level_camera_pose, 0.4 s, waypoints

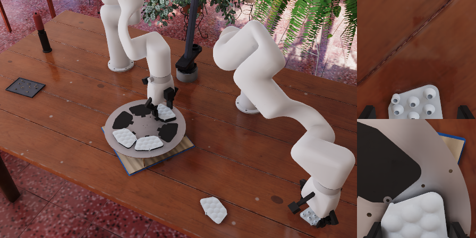R -67 929 1001, 0 100 0, 75 0 66, 66. L 417 979 575, 0 100 0, -38 0 92, 78. Camera 1015, 0 70 71, 100 0 0
R483732500500600500575500566066 L604745394500600500462500592078

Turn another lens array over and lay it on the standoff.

R484732500501600500574499567062 L604746393500600500462500592078
